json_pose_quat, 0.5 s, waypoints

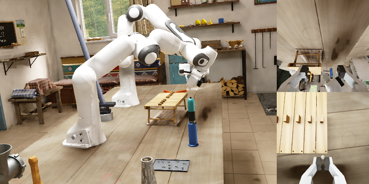R 515 159 147, -55 7 -83, 12 99 0, 6. L 530 335 164, -5 -41 -91, 99 -11 0, 60. Camera 720 -1784 579, -26 94 -22, 97 24 -9
{"right": {"position": [0.515, 0.159, 0.147], "rotation": [0.290, -0.057, -0.955, -0.019], "gripper": 0.006}, "left": {"position": [0.530, 0.335, 0.164], "rotation": [0.141, 0.727, 0.652, -0.160], "gripper": 0.060}}

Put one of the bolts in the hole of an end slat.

{"right": {"position": [0.510, 0.168, 0.138], "rotation": [0.292, -0.056, -0.955, -0.018], "gripper": 0.000}, "left": {"position": [0.531, 0.337, 0.164], "rotation": [0.143, 0.728, 0.652, -0.159]}}
